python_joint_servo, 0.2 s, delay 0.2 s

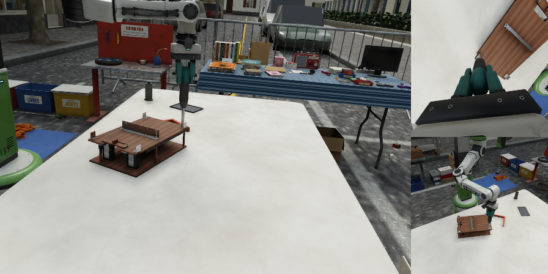R joints 61 73 -85 78 -110 91 80, 850 -179 1017, 2 -4 -100, -90 -44 0, 32. Torso joints 548. Base. Camera 1051 -1331 1266, -9 93 -36, 99 13 7
arm.servo_j([1.057, 1.278, -1.478, 1.363, -1.917, 1.589, 1.401])
arm.gripper.move(0.032)
torso.move(0.548)
base.move(0.000, 0.000, 0.000)

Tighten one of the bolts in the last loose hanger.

arm.servo_j([1.058, 1.283, -1.474, 1.370, -1.914, 1.594, 1.420])
arm.gripper.move(0.000)
